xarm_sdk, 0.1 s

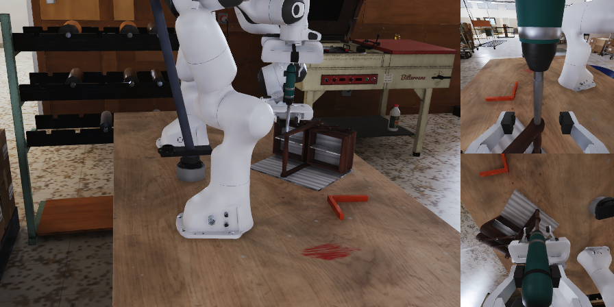R 327 -63 380, 1 0 -100, -97 26 -1, 30. L 332 -42 213, -18 -97 -14, -98 18 0, 56. Camera -231 -1581 674, 22 91 -34, 98 -22 3
right.set_servo_cartesian([326.7, -63.0, 380.3, -179.7, 0.0, -105.0])
right.set_gripper_position(323)
left.set_servo_cartesian([332.3, -41.6, 212.9, 178.2, -82.1, -98.3])
left.set_gripper_position(593)

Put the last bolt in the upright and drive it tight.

right.set_servo_cartesian([326.7, -63.0, 375.3, -179.7, 0.0, -105.0])
right.set_gripper_position(4)
left.set_servo_cartesian([332.3, -41.7, 212.9, 177.7, -82.2, -97.9])
